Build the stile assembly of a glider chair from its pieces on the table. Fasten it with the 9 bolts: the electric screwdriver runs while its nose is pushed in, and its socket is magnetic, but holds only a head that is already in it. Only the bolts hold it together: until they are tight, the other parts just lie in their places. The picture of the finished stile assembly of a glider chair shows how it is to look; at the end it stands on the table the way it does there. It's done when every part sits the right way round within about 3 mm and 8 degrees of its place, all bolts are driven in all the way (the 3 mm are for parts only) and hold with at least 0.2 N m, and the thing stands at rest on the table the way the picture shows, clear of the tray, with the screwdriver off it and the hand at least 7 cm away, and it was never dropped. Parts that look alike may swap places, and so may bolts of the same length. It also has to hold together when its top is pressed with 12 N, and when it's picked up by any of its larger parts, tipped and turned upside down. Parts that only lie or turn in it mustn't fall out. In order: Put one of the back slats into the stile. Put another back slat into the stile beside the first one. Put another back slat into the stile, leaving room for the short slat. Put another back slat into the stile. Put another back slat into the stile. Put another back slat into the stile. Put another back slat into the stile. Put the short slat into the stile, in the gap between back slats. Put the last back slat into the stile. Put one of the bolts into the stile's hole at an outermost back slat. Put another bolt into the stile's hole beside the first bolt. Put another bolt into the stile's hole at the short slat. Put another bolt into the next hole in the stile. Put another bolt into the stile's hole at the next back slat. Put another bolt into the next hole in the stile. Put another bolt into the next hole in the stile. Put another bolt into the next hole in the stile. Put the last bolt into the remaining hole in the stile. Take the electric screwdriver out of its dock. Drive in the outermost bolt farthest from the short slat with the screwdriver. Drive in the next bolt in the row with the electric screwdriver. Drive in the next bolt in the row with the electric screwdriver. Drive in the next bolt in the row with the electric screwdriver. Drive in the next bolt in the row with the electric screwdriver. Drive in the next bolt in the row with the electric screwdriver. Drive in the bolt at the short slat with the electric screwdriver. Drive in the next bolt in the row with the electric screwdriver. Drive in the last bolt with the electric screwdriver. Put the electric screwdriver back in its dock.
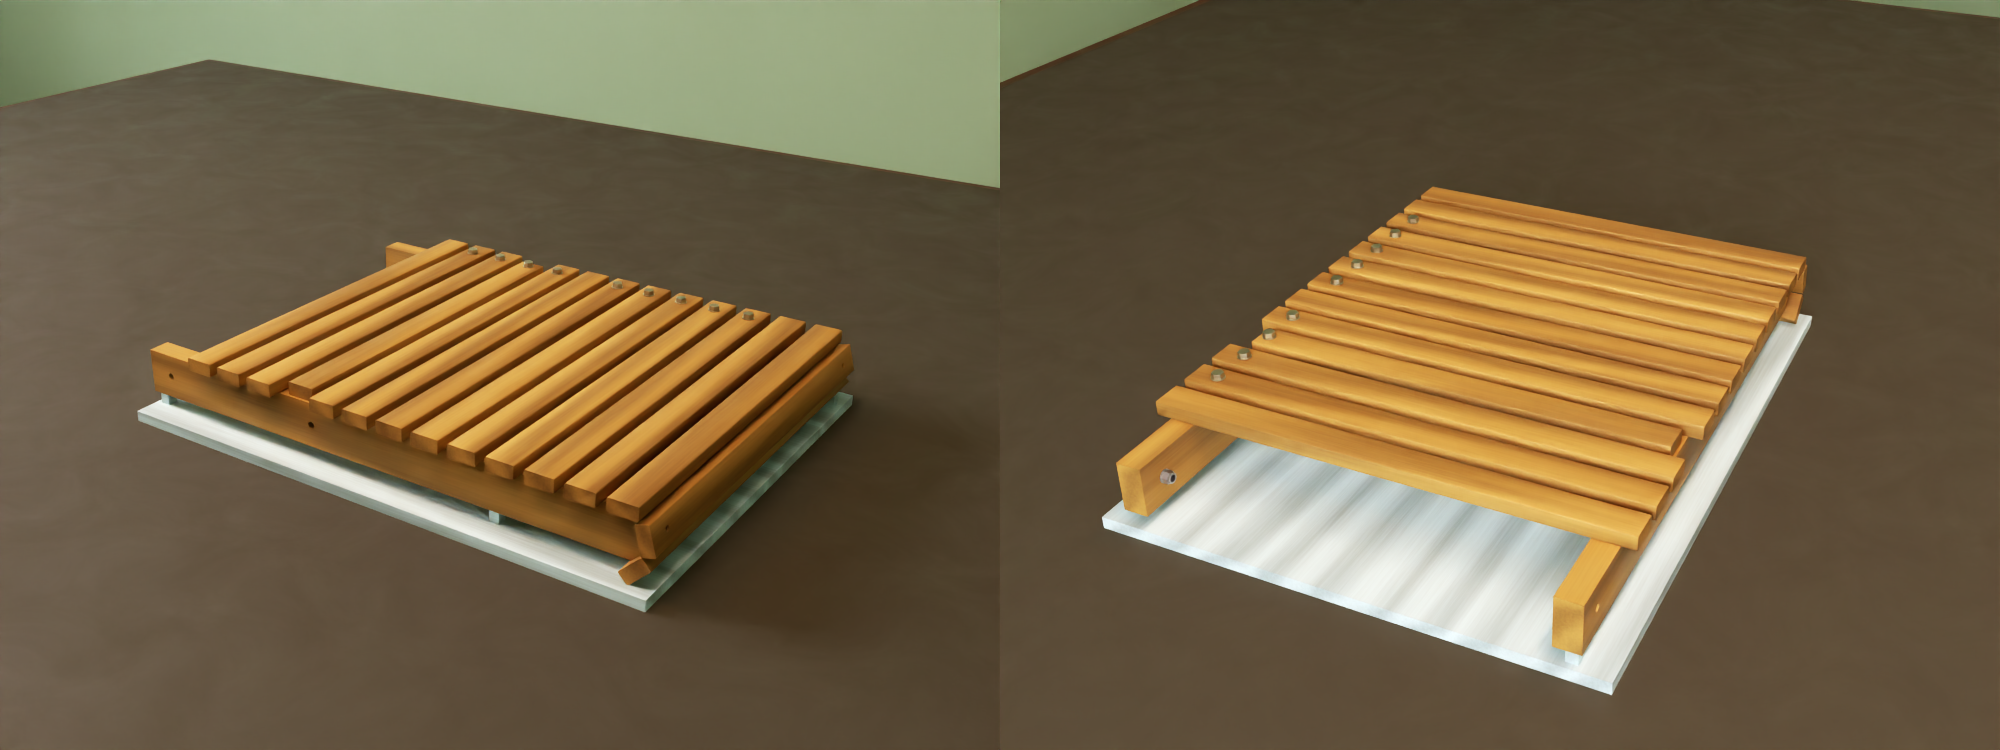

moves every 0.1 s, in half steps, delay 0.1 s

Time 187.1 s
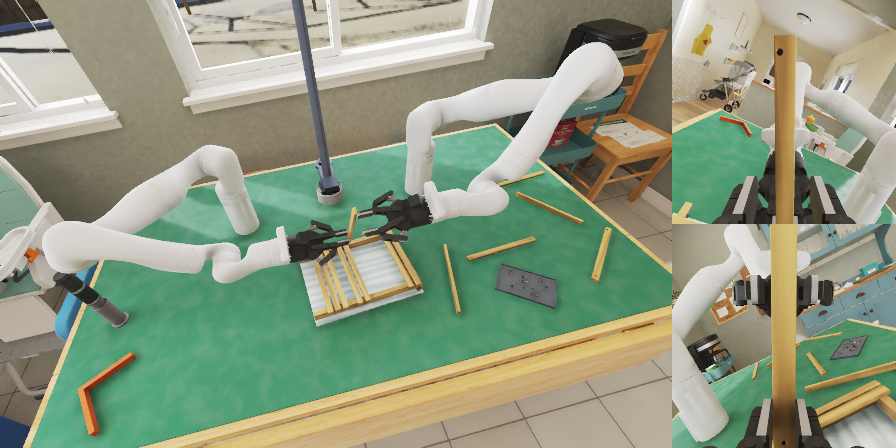C546 R496660386598501521518544412015e356613350 L511640379402500479481456588038e631577417

R495512509512502530500 L572522496520502489500e479444531
R499516512514502539500 L576528490525502484504e448426516
R502520513518504547500 L573532485530504482500e425426499
R506522514519506551500 L574536480533502478500e419440485
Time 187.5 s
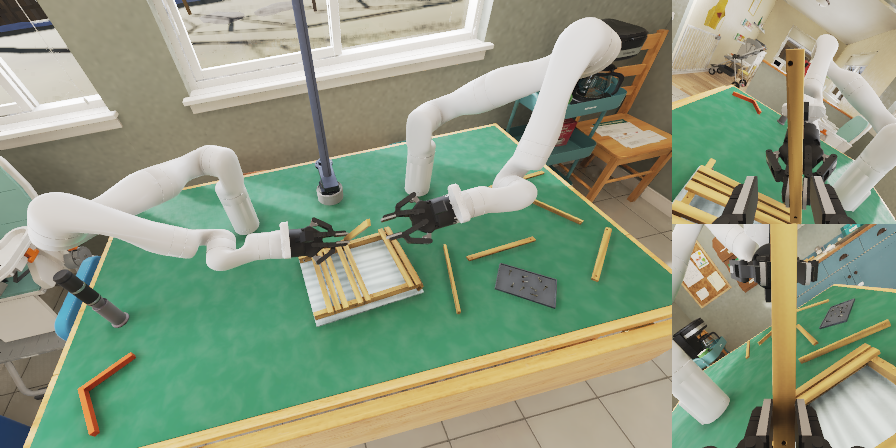C546 R495663387595522521505556417015e360597352 L526645378403512480477445580041e627567423

R506518514517508549500 L568534480531502480497e424456481
R505516512513510541500 L557530483526500482500e436472478
R505514512510510536500 L548528485523500484500e446482478
R505514512511510534500 L546528484523500484500
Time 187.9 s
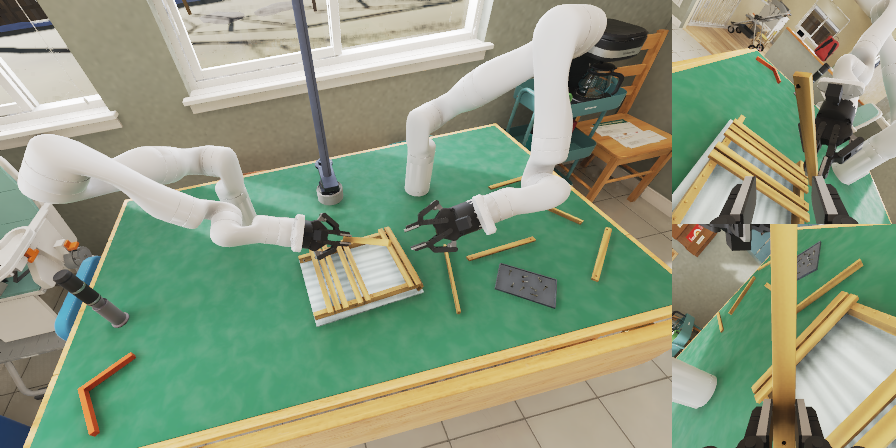C546 R496667391585549520481563425015e374572359 L539651374405529485469433567039e613557420

R505514510510512536500 L549526483523498484500e465492484
R505516510510512536500 L550526485524496482500
R505516510510514538500 L552526484524496482500
R505518512509516542500e562466518 L559528483524494480500
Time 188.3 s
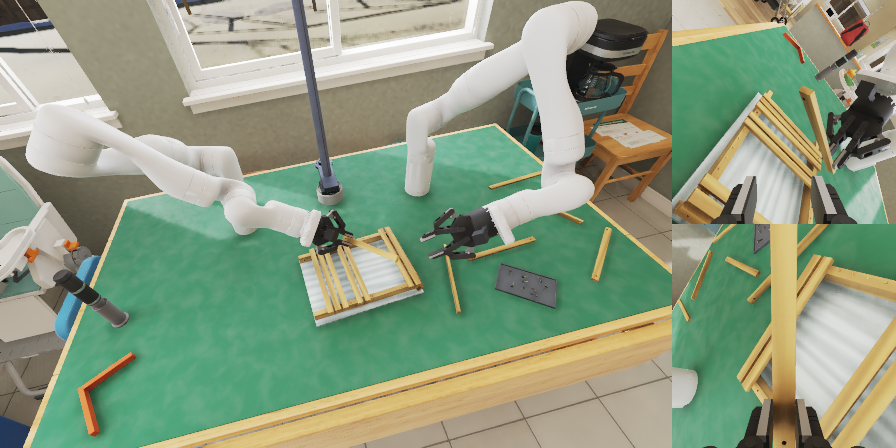C546 R497670393571568518458561433015e383562364 L550657371410542489459427554039e606555417

R506516514508518546500 L565530483527494479500
R505518518507522550500 L569532482527492477504
R507520521505526549500 L572536481530490475500
R506520516503526549500 L570538480528490475500
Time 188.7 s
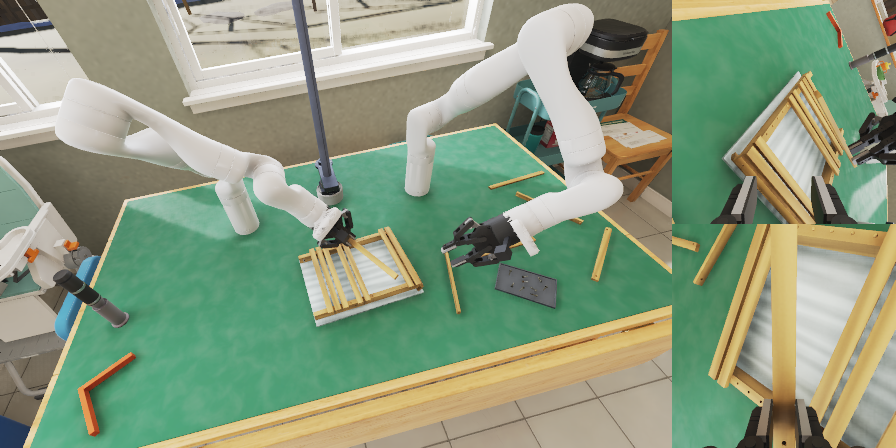C546 R498674396548587514431547445015e399555369 L564663367418557494445425536039e603556414

R506518514501526548500e613488528 L571538479528488475500
R504518514499528548500 L573538477526488474497
R504516514496526545500 L568532480524488476500
R504512514495522538500 L556528485519490478500
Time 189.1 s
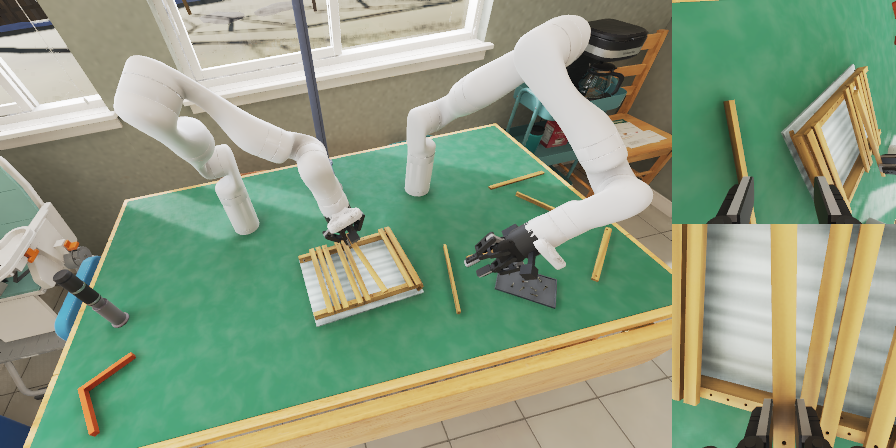C546 R499678399518598508410520461015e422551375 L579670363430571500429431517043e601560409

R503510511496516528500 L541522489513492483500
R503510505496512520500 L527518493510494488500
L514510496506496493500
R502502501499502504500
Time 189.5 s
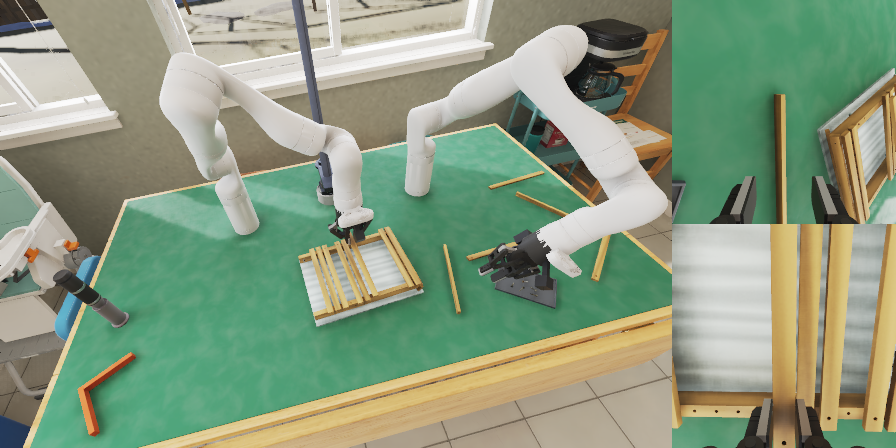C546 R500680401500600505404501472015e438553380 L587675361438578504422438506040e599563405

hold
hold
hold
hold
hold
